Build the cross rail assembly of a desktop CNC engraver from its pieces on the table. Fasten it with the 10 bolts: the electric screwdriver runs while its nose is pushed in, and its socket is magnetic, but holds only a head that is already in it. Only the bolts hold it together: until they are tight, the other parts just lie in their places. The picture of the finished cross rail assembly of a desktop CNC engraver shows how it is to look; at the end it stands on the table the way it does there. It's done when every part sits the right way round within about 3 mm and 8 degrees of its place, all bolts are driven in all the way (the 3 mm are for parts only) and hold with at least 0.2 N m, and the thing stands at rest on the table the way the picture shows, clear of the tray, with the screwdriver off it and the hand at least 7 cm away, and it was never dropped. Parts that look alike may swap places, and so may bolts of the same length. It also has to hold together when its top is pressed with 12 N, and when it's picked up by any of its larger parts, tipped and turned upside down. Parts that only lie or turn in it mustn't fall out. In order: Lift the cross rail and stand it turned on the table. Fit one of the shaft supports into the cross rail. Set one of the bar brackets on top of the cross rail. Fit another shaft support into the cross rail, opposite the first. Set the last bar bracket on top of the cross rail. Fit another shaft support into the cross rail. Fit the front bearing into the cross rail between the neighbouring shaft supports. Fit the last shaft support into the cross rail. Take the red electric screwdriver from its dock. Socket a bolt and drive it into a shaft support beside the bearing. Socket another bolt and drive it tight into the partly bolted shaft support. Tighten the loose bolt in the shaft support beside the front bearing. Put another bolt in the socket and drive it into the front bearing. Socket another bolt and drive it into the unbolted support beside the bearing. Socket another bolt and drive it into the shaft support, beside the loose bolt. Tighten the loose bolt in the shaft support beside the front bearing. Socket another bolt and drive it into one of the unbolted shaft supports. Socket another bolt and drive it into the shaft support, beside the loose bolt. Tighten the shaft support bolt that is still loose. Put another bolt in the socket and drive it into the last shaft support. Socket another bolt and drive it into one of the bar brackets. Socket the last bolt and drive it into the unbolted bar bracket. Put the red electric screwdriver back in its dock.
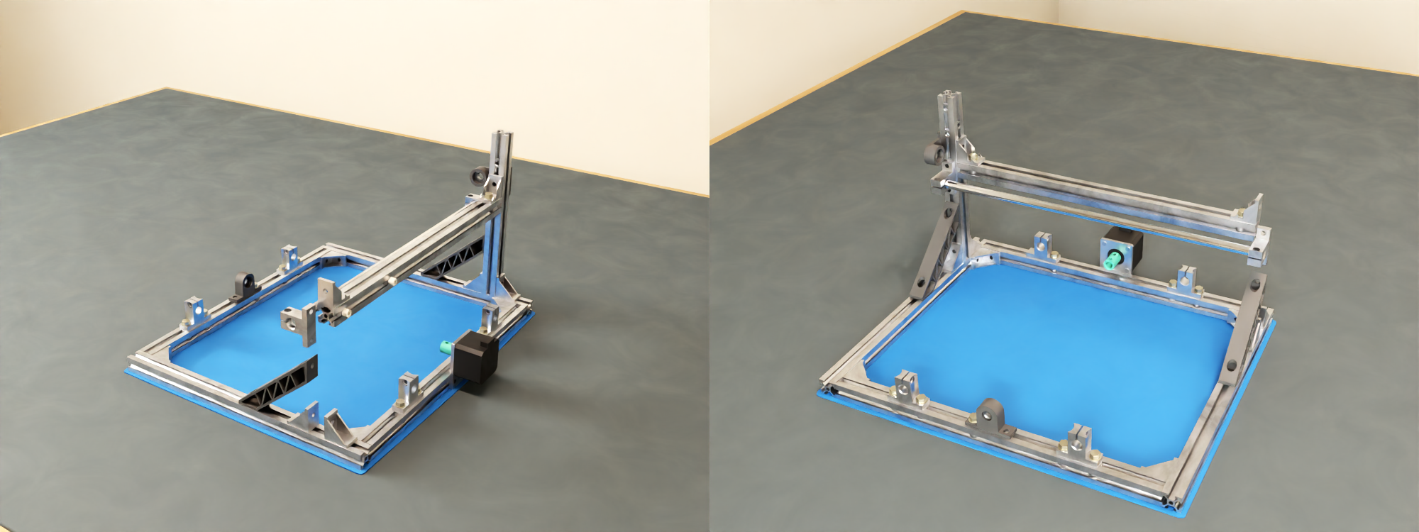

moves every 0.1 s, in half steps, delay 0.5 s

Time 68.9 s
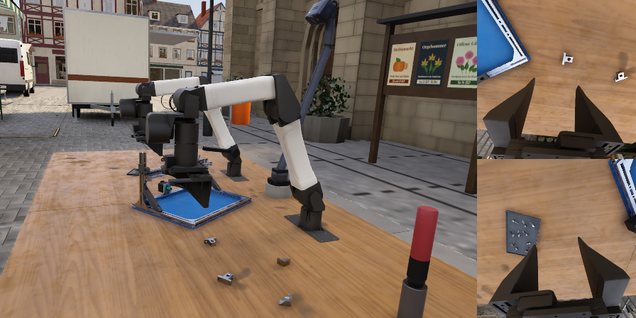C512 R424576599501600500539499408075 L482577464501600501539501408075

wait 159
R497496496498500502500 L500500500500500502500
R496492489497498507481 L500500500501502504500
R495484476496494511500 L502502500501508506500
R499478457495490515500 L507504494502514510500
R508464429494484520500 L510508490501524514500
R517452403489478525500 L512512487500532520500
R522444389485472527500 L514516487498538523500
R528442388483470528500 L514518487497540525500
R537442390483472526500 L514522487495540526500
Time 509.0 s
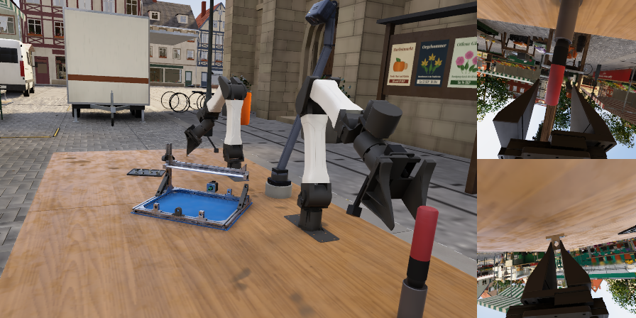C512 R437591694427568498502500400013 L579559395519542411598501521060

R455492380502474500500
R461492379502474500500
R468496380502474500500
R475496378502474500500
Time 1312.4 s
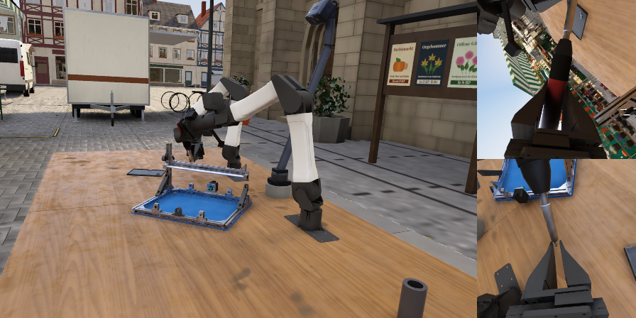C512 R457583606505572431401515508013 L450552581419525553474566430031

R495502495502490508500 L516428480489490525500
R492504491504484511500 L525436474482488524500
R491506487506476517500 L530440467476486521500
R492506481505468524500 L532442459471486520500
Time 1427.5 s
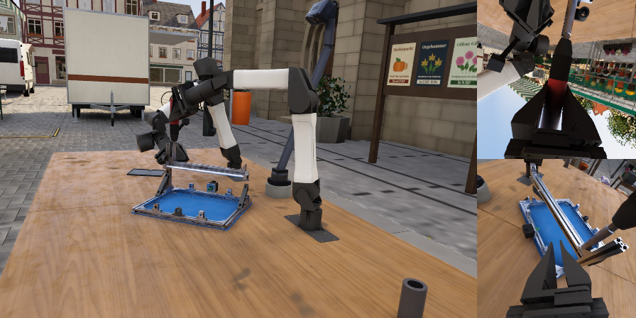C512 R458571563549545425438457434013 L445537554418543538460505409031

hold
hold
hold
hold
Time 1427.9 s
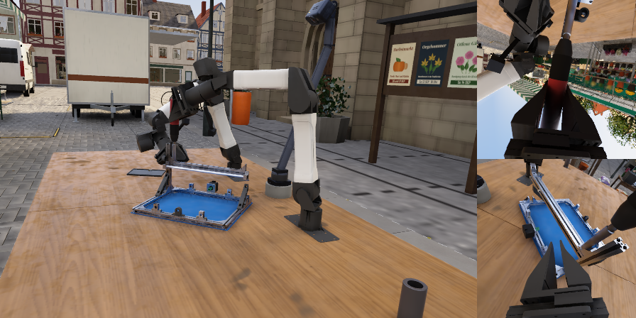C512 R458571563549545425438457434013 L445537554418543538460505408031

hold
L566664464468500441500
L568666464467500439500
L566666462
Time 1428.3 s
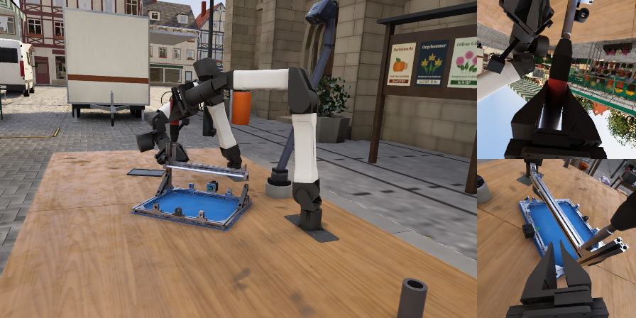C512 R458571563549545425438457434013 L445537554418543538460505408031

hold
L568666464
L568666464
L561650467470502445500
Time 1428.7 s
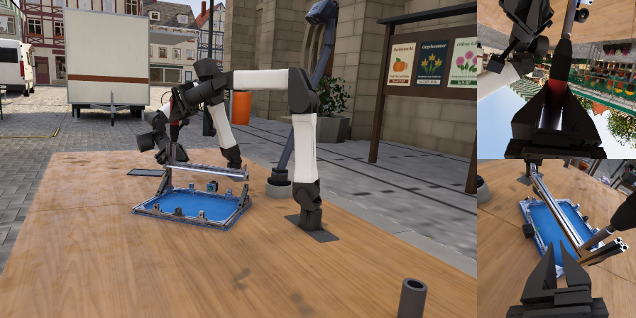C512 R458571563549545425438457434013 L445538554418543538460505408031

L549628472474500454500
L542606477480500461500
L533584481484500471500
L524562487487500478500
L516542491491500486500
L507522493494500491500
L499500496500500498500
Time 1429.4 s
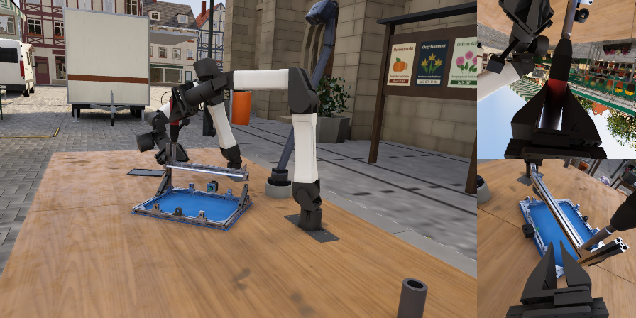C512 R458571563549545425438457434013 L445537554418543538460505408031

L500494500500500500500
hold
L498496498
hold
hold
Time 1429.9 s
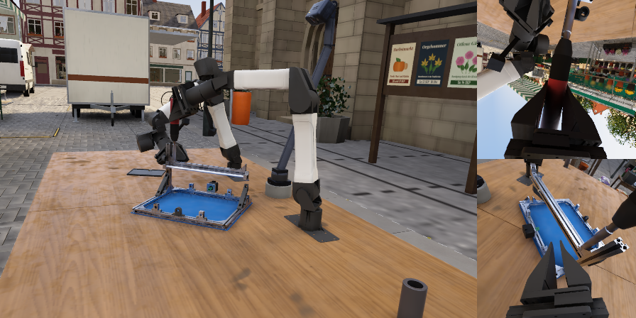C512 R458571563549545425438457434013 L445536554417541538461506408031

hold
hold
L498492500500500502500
L496478501504500507500
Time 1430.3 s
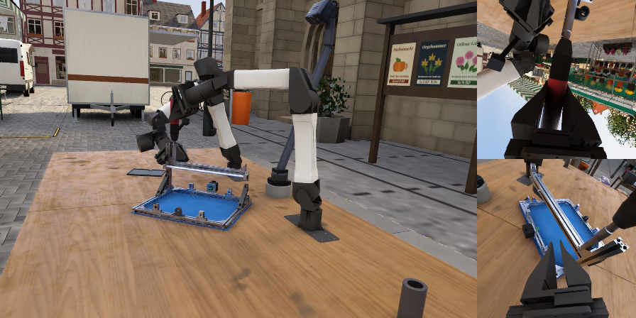C512 R458571563549545425438457434013 L445536554417541538461506408031

L490460502507500513500
L489450506507500515500
L487442509507500517500
L485436505
L485430505
L489424506
L490418502
L493408504510500520500
L495400503
L496392503
L496392503
